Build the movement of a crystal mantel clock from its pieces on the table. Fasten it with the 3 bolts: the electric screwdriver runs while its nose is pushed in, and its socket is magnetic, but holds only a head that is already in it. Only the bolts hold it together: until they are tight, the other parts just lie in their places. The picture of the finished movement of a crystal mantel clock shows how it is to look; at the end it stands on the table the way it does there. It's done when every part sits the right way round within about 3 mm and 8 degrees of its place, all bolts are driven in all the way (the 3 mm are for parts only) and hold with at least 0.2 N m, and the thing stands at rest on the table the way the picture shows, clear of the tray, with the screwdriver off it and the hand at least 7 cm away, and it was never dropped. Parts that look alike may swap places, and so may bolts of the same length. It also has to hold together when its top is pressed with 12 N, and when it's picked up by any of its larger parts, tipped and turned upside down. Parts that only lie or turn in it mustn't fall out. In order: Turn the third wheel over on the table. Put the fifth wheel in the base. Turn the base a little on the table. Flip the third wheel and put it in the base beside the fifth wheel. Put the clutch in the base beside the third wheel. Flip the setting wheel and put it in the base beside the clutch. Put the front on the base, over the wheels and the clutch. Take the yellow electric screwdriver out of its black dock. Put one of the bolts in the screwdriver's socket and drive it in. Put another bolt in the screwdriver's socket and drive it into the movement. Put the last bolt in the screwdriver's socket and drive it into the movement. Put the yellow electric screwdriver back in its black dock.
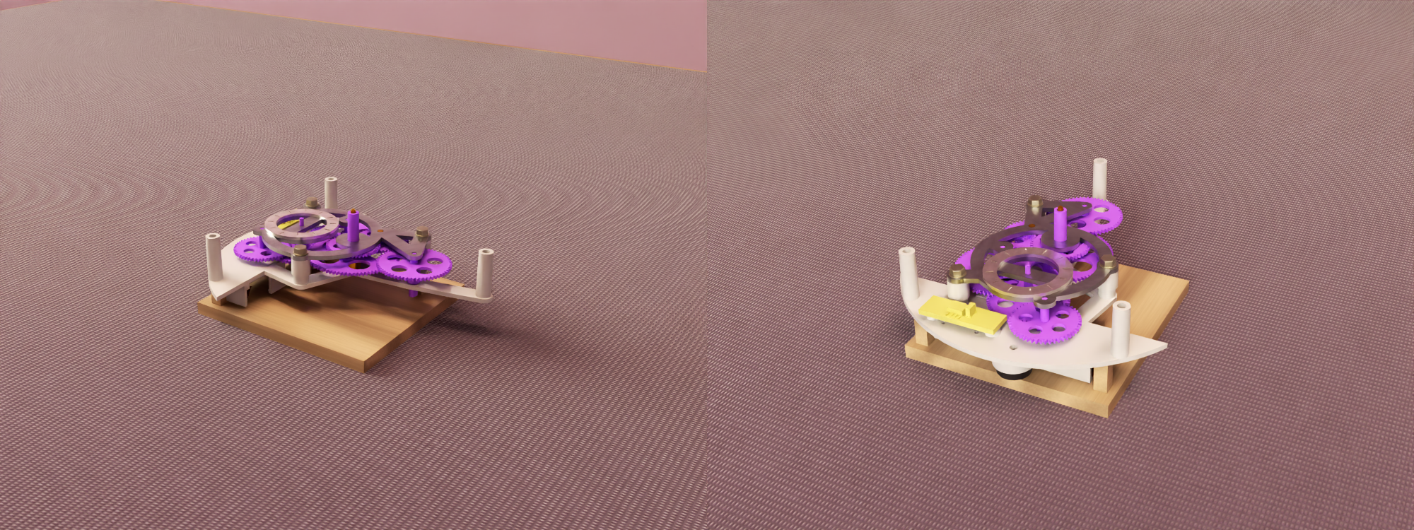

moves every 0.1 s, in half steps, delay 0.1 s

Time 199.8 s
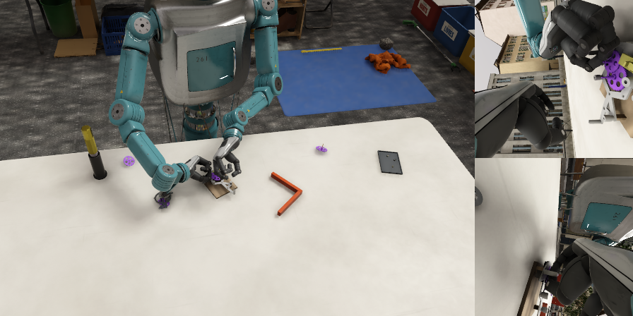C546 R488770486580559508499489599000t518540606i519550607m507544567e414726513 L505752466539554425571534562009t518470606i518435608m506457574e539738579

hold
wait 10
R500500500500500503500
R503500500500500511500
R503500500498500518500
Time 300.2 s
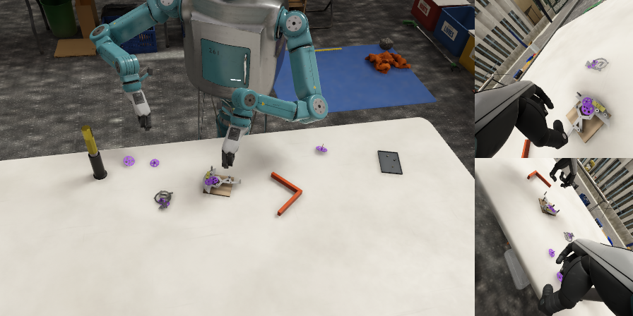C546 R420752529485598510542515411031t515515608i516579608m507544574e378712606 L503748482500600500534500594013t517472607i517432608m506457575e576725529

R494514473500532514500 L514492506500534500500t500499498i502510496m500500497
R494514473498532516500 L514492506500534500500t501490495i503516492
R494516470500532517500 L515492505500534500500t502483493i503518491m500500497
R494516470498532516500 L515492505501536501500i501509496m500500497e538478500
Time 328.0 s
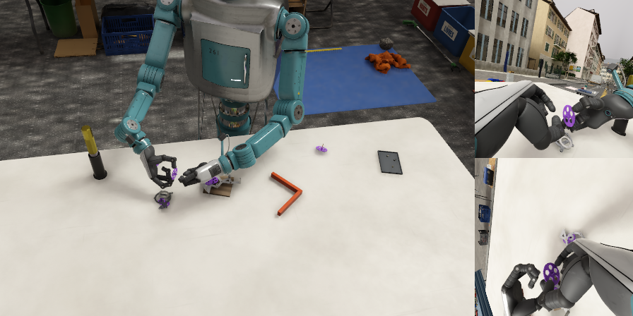C546 R459753470596503474485588455021t516521607i517571607m507544569e426727567 L463753468413547513530531590003t518466606i518440608m506457575e556739540

Rt501501499 L480500508499502499500
L480500508
L484500507
L487498504
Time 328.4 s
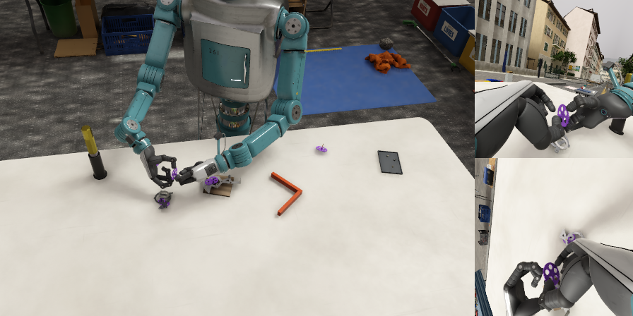C546 R459753470596503474485588455021t517521606i517571607m507544569e426727567 L459753469413548514531532589003t518466606i518440608m506457575e554738540

Rt499501500 L490498504
L494500503499500499500
L496502501
hold
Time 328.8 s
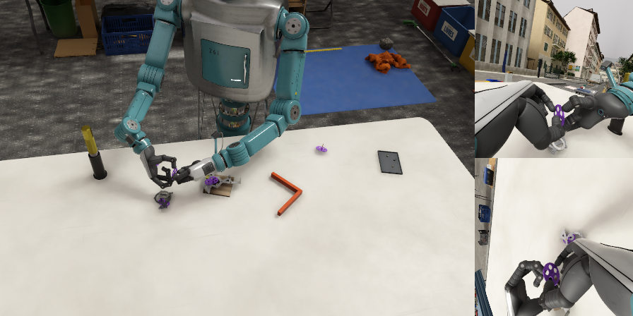C546 R459753471596503474485588455021t517521607i517571607m507544569e426727567 L457753470414549513532532589003t518466606i518440608m506457575e553738540

hold
Li500501500
Rt500501499 Lt500495500i500505500
hold
Li500505500
Ri500498500 Li501505500
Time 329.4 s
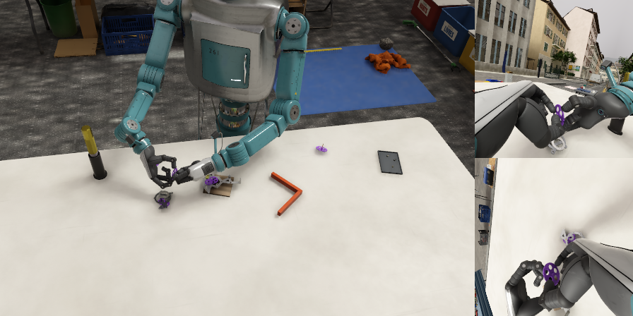C546 R459753470596503474485588455021t517521607i517571607m507544569e426727567 L457753470414548513532532589000t518462606i519444608m506457574e553738539

Lt500499500i501505500
Lt500499500
Lt500501499i500502498m500500499
Lt500499498i500502498m500500497
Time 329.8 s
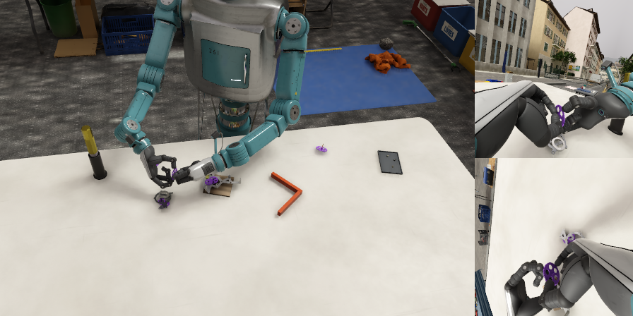C546 R458753471596503474485588455021t517522606i517571608m507544569e426727568 L457753469414548513532532589000t518462607i519447609m506457574e553738539

Lt500498499i500504498
Lm500500497
Lm500500497
Lm500500497
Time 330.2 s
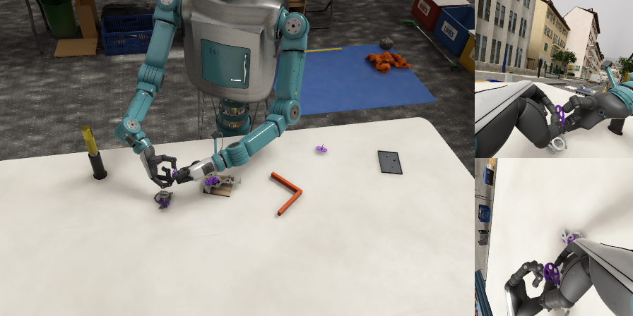C546 R458753471596503474485588455021t517522606i517571608m507544569e426727568 L457753469414548513532532589000t517462606i519448608m506457571e553738539

Lt501497499m500500497
hold
Lm500499498
hold
hold
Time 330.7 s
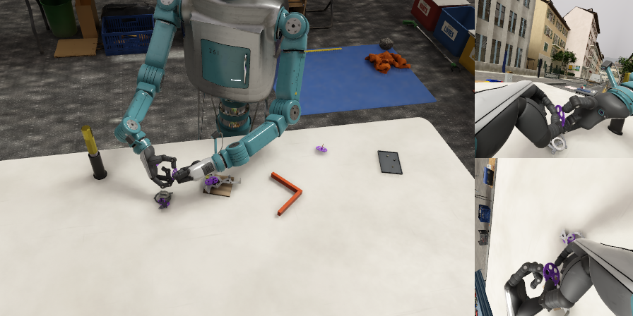C546 R458753471596503474485588455021t516522606i517571608m507544569e426727568 L457753470414548513532532589000t518462606i519448608m506456567e553738539

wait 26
Rt499500500
hold
hold
Li501503498
hold
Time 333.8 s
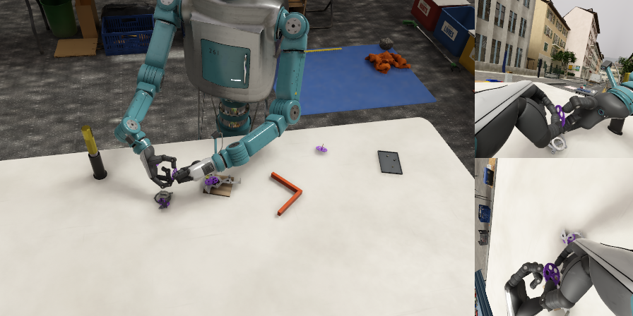C546 R458753471596503474485588455021t516521606i517571608m507544569e426727568 L457753470414548513532532589000t518462606i519448608m506456567e553738539

Rt501500500
hold
hold
hold
hold
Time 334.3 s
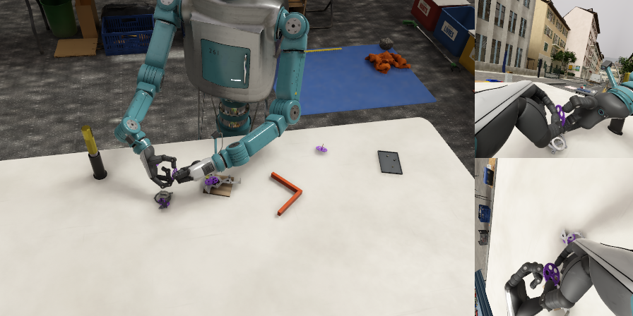C546 R458753471596503474485588455021t516521606i517571608m507544569e426727568 L457753470414548513532532589000t518462606i520448608m506456567e553738539

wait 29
Ri501498499
hold
hold
Ri500498499
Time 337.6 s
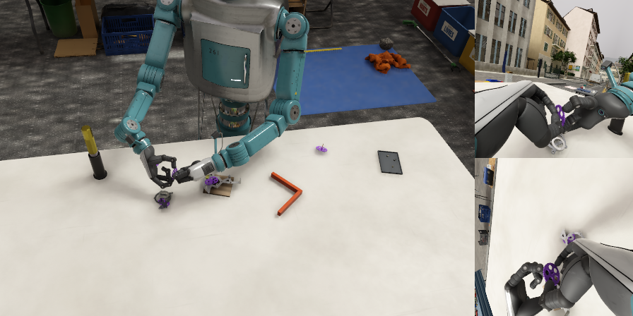C546 R458753471596503474485588455021t516521607i517571608m507544569e426727568 L457753470414548513532532589000t518462606i520448608m506456567e553738539

hold
hold
hold
hold
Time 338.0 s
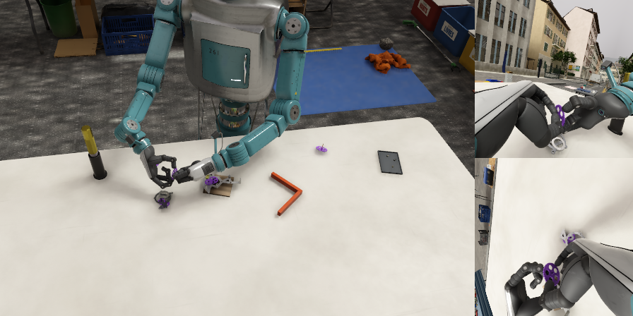C546 R458753471596503474485588455021t516521607i517571607m507544569e426727568 L457753470414548513532532589000t518462606i520448608m506456567e553738539

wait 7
Ri500499500
Ri500499500
Rt500499500i500501500
Rt500498500i500502500
Rt500497500i500503500
Rt499497500i499503500
R500500500t499497501i499503500
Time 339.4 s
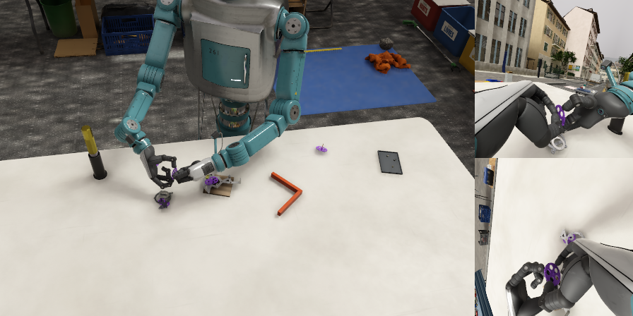C546 R459753470596503474485588455025t516518606i517574607m507544569e426727567 L457753470414548513532532589000t518462606i520448608m506456567e553738539

Rt500498500i500503500m500500502
Ri500502500m500500503
Rm500500504
Lt500497498
R497500500
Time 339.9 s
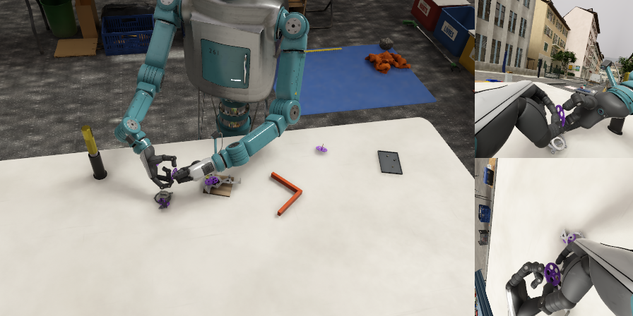C546 R459753470596503474485588455028t516517607i516577607m507543573e426727567 L457753470414548513532532589000t518462606i520448608m506456567e553738539

R493500501
R486500505m500500501
R477500508
R467500509
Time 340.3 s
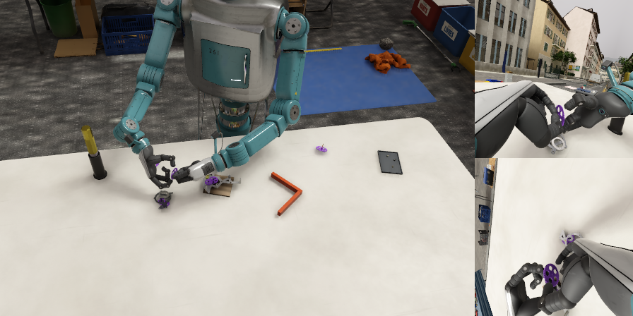C546 R456753471596503474485588455028t516517607i516577607m507543574e425727568 L457753470414548513532532589000t518462606i520448608m506456567e553738539

R463500510499500501500 L500496500499502501500
R466502510496502504500 L501490501497502500500
R477502508490504510500 L506486503494506500500
R493502504483506519500 L513492505487512498500
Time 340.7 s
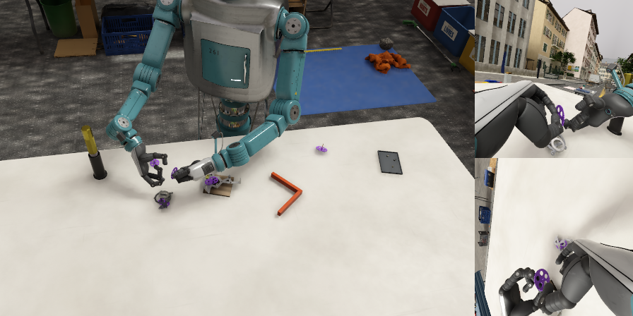C546 R449753473596505473482587453028t516517607i516577607m507543574e421729571 L457752470414549514533533588000t518462606i520448608m506456567e554738539

R506502500478506526500t500504500i500496500e496528531 L518498505482516498500
R511502497477506528500t501510500i501490500e491522531 L518502508479518498500
R510502499477506528500t501512500i501489501e484516529 L517502509479518498500
R510500499477504528500t500500499i500500499e481512526 L515500507479520498500
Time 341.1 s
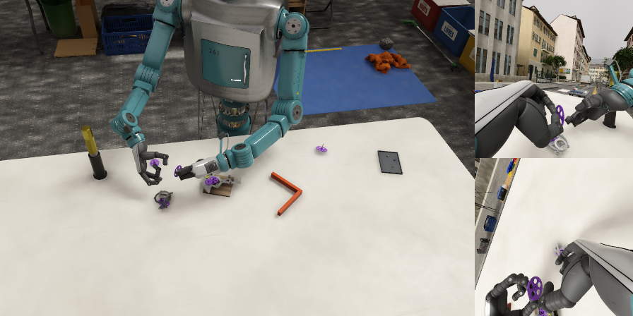C546 R450754473593518467465573441019t516523607i517570608m507543574e419734577 L461752471416552517543544579000t518462606i520448608m506456567e555738539

R511502500478504529500t500499499i500501499m500500498 L517502506479520498500
R510502499477502531500t500498499i500501499m500500497e491512520 L517502506479520498500
R510500499477500531500m500500497 L517502506479520498500
R507498499478500529500t500501500m500500497 L515500507479520498500
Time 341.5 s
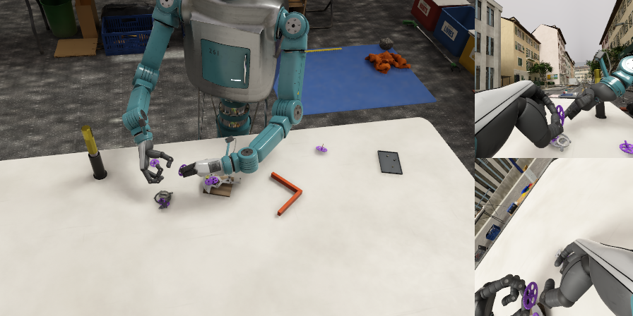C546 R452755472586531461450552431017t517524606i517569607m507544572e417736582 L465752473419556520554555564000t518462606i520448608m506456567e555736537

R508500500479500531500i500499500 L514500509479518498500
R510502502481498532500t500501500m500500498 L513504507479518498500
R510500499481496532500t500501500i500499500 L513504507479520498500
R510502499481496532500i500499500 L513502505479520498500
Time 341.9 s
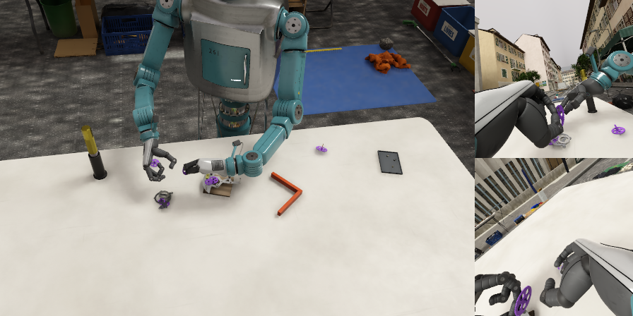C546 R453755472578544456441528424016t517525606i517568607m507544569e419738584 L468753475423560521562563546000t518462606i520448608m506456567e554734534

R510502499481496532500t500501500i500499500 L513500505479520498500
R510502499484494532500i500499500 L513500505479520498500
R508500500485494534500i500499500 L513502505477520497500
R508500500485492534500t500501500i500499500 L513504505477520497500
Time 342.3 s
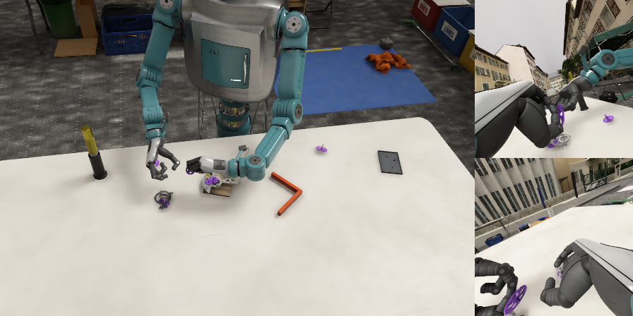C546 R455756472568555452440504420014t517526606i517567607m507544569e420739585 L471753476427565522568568525000t518462606i520448608m506456567e553731531

R510502499485492534500t501501500i500499500 L511502506479518498500
R507502499486492532500i500499500 L510502504479518498500
R510502499488490534500t500501500i500499500 L511502506479520498500
R510500499489490535500t500501500i500499500 L511502506479520498500
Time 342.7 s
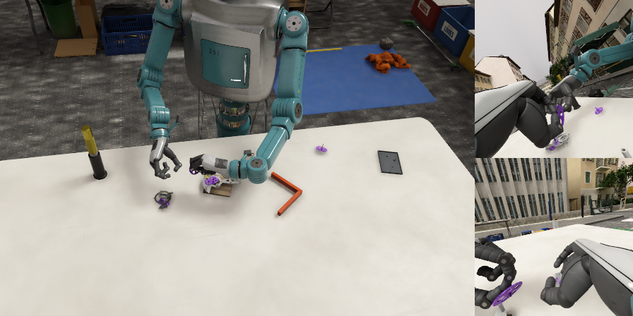C546 R456757472556565449447481417012t517527606i518566607m507544569e421740586 L473754477431569521571570504000t518462606i520448608m506456567e552727528

R510500499489488535500t500501500i500499500 L511502506477520497500
R510502499491488534500t500501500i500499500 L511502506477520497500
R509502497492488532500i500499500 L513502505479520498500
R509502497493486534500t500501500i500499500 L513502505479518498500
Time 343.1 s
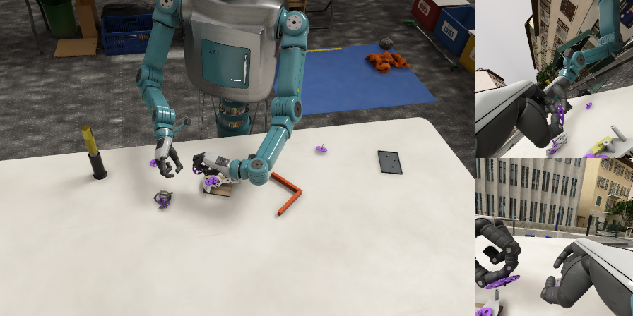C546 R458757471542574448462463415010t517529606i518564607m507544569e420739584 L476754478435574519572568482000t518462606i520448608m506456567e551723524

R509502497495486535500i500499500e483484488 L511502506479518498500
R508502500495486535500t500500501i500500501m499500505 L511504506479520495500
R510502499496486534500i500501501 L511504506479520495500
R510504499498484532500 L511502506479520498500
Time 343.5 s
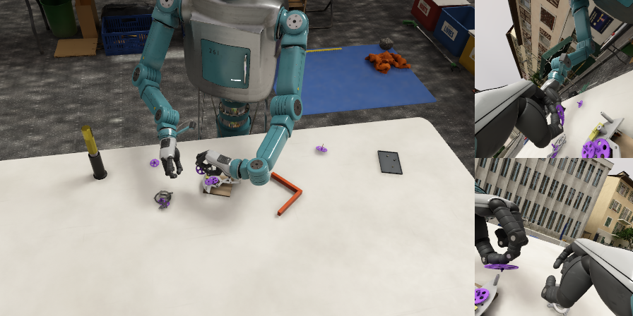C546 R460758471528581448482451415009t517529606i518564607m506543571e417736582 L479755479439578515569562462000t518462606i520448608m506456567e550720522

R509504497499484534500m500500502 L513504507479520498500
R509504497499484534500 L513504505479520498500
R511504497502484534500 L513504505479518498500
R511504497503484533500 L511504506477518497500
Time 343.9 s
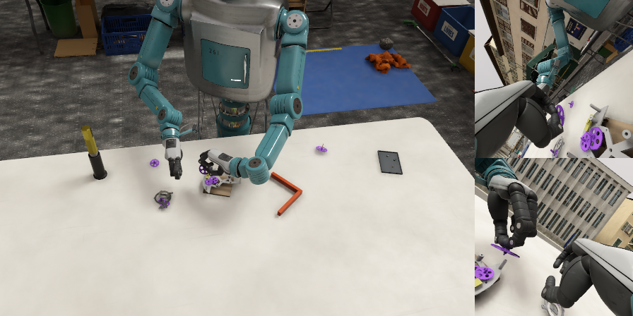C546 R461759471513585449505449414010t517529607i518565608m506543574e415732577 L481756480442581511563553443000t518462606i520448608m506456567e550718521

R511504497503484533500 L513506507477520497500
R511506497505484534500 L513506507479520498500
R511508497506484533500 L511504506479520498500
R511508497508484528500e497466470 L513504507479520498500
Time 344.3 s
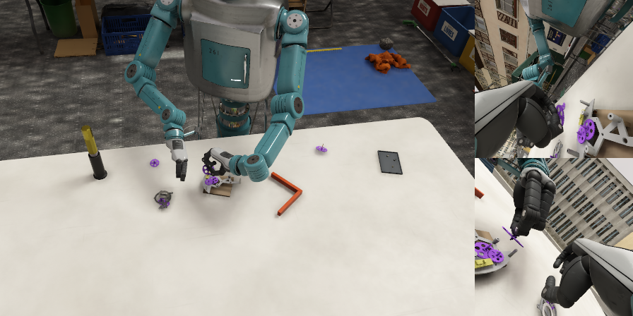C546 R463760470496588452527455415010t517529607i518565608m506543574e415726572 L484757481445583506555542427000t518462606i520448608m506456567e551718521

R509508497506486524500 L513506507479518498500
R506508497505490520500 L513508507479518498500
R506512500504494513500 L512508510479520498500
R503516500 L512508510479520498500
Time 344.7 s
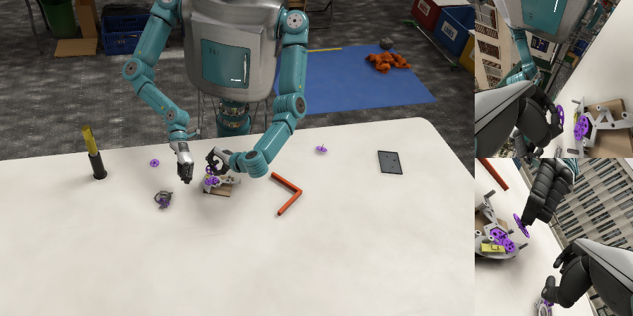C546 R464762470485588455541464416010t517529607i518565608m506543574e415722568 L487759483446584500544528415000t518462606i520448608m506456567e554719521

R501516501 L513510507479520498500e520502501
R501510501 L513512507479520498500
L514512506479518498500
L514512509479516498500
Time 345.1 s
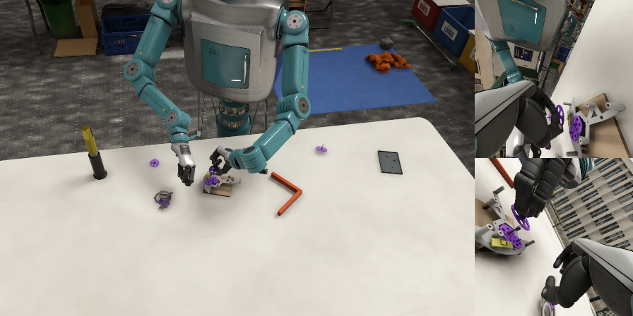C546 R464765470485588455542465416010t517529607i518565608m506543574e416723568 L489761485447585494531513406000t518462606i520448608m506456567e558720521

L513512507482516498500
L510512504487512498500
L506510503492508500500
L503510503494506500500
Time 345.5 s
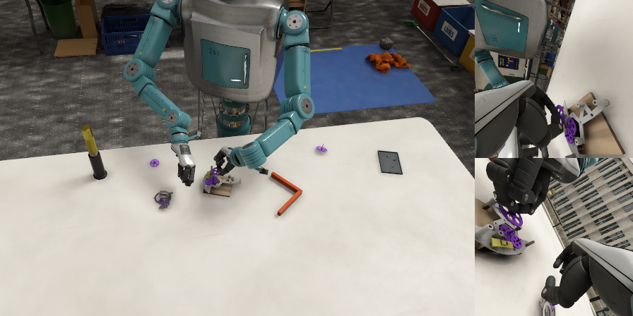C546 R464765470485588455542465416010t517529607i518565608m506543574e416723568 L492764486447584489522501402000t518462606i520448608m506456567e560721522

L503510500
L501512499
L500510500
hold
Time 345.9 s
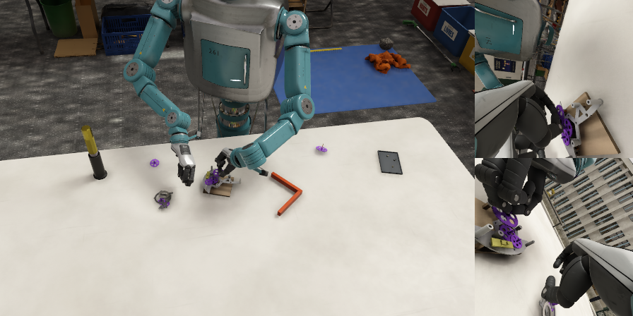C546 R464765470485588455542465416010t517529607i518565608m506543574e416723568 L492766486447584489520499402000t518462606i520448608m506456567e560721523

hold
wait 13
Lt501498499
hold
hold
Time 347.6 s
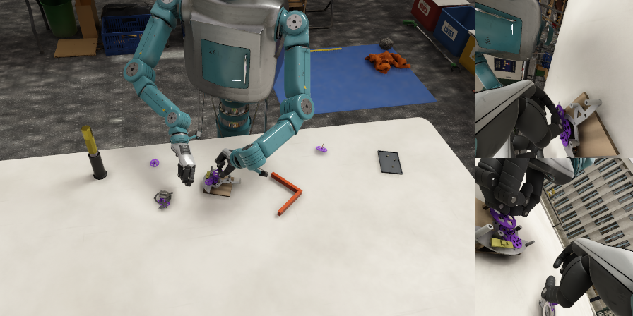C546 R464765470485588455542465416010t517529607i518565608m506543574e416723568 L492766486447584489520499402000t518462606i520448608m506456567e560721523

hold
hold
hold
hold
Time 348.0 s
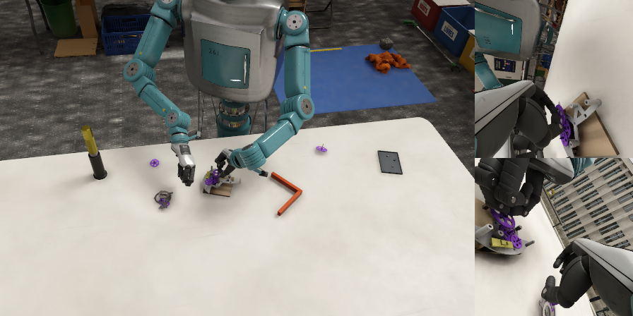C546 R464765470485588455542465416010t517529607i518565608m506543574e416723568 L492766486447584489520499402000t518462606i520448608m506456567e560721523

hold
hold
hold
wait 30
L500500497503502500500
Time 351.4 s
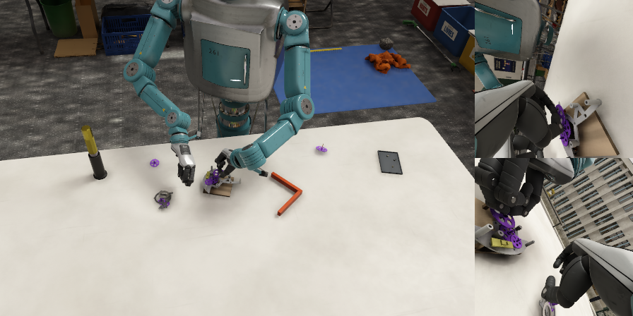C546 R464765470485588455542465416010t517529607i518565608m506543574e416723568 L492766486447584489520499402000t518462606i520448608m506456567e560721523

L500500497513504502500
L500504497513506505500
L501512499504504507500
L501516499496500507500
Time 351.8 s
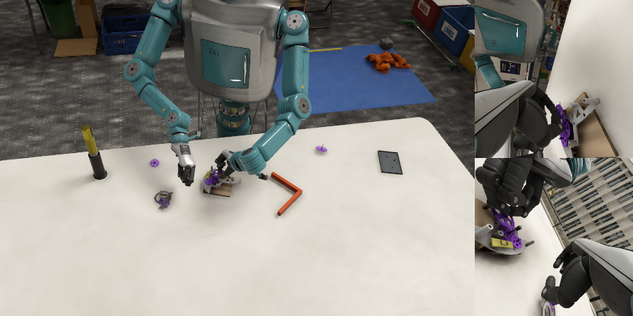C546 R464765470485588455542465416010t517529607i518565608m506543574e416723568 L492767486445583496517506402000t518462606i520448608m506456567e556720521

L501514499
L499508499t500497498
hold
hold
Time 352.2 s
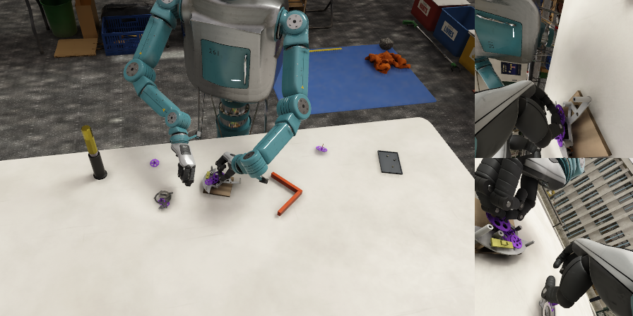C546 R464765470485588455542465416010t517529607i518565608m506543574e416723568 L492769485443582494517505402000t518462606i520448608m506456567e557721522

hold
hold
hold
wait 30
Lt499498499
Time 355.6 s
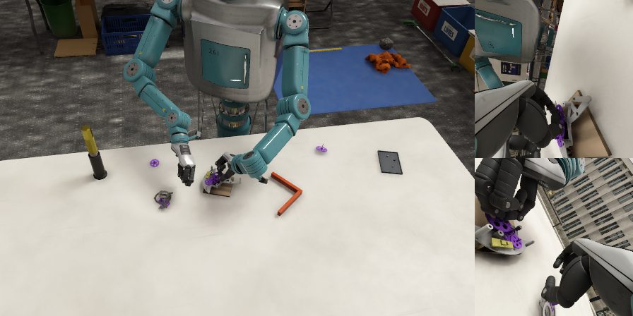C546 R464765470485588455542465416010t517529607i518565608m506543574e416723568 L492769485443582494517505402000t518462606i520448608m506456567e557721522

hold
hold
hold
hold
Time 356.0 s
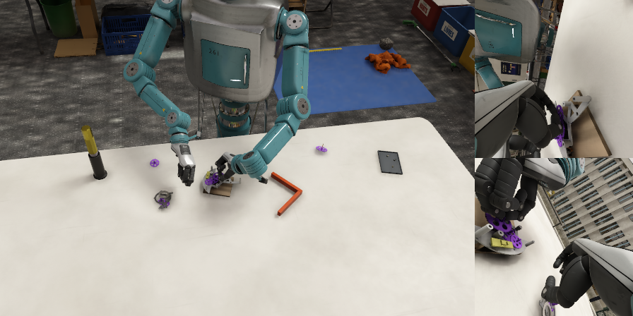C546 R464765470485588455542465416010t517529607i518565608m506543574e416723568 L492769485443582494517505402000t517462606i520448608m506456567e557721522

hold
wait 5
Lt501497499
L500500500498504504500
L500502503494512508500
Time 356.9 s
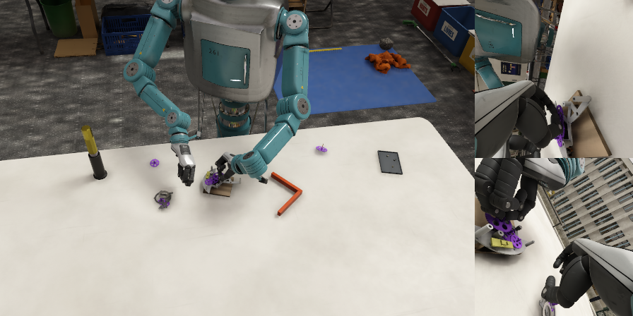C546 R464765470485588455542465416010t517529607i518565608m506543574e416723568 L492769485443582494517504402000t518462606i520448608m506456567e557721522

L498502504493516510500
L500502503496510507500
L500502500
hold
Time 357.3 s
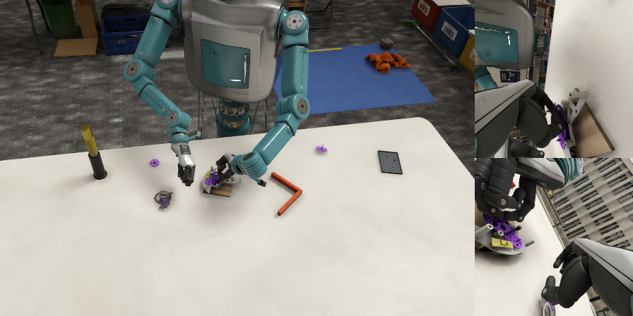C546 R464765470485588455542465416010t517529607i518565608m506543574e416723568 L492769486438578496509502400000t518462606i520448608m506456567e556721522

hold
L501500501
hold
hold
